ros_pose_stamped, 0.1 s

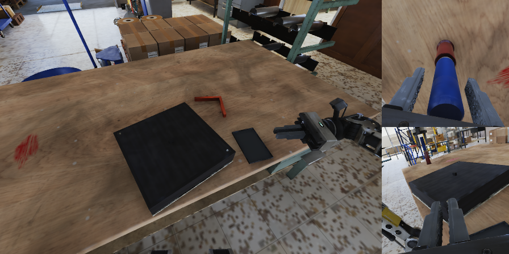R 420 -270 901, 0 99 -10, 100 0 0, 10. L 256 687 943, 0 0 -100, 98 -18 0, 56. Base. Head -1 48. Camera 119 -1 1269, 67 -1 -75, -1 -100 0
right_pose: {position: {x: 0.4203, y: -0.2704, z: 0.9009}, orientation: {x: -0.526, y: -0.524, z: -0.474, w: 0.474}}
right_gripper: {position: 0.0096}
left_pose: {position: {x: 0.2564, y: 0.6866, z: 0.9434}, orientation: {x: -0.769, y: -0.639, z: 0.001, w: 0.002}}
left_gripper: {position: 0.0563}
base: {forward: 0.0000, left: 0.0000, turn_left: 0.000}
head: {pan: -0.014, tilt: 0.842}

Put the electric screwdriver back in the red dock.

right_pose: {position: {x: 0.4206, y: -0.2706, z: 0.9009}, orientation: {x: -0.525, y: -0.524, z: -0.474, w: 0.474}}
right_gripper: {position: 0.0098}
left_pose: {position: {x: 0.2570, y: 0.6868, z: 0.9746}, orientation: {x: -0.769, y: -0.639, z: 0.001, w: 0.002}}
base: {forward: 0.0000, left: 0.0001, turn_left: 0.000}
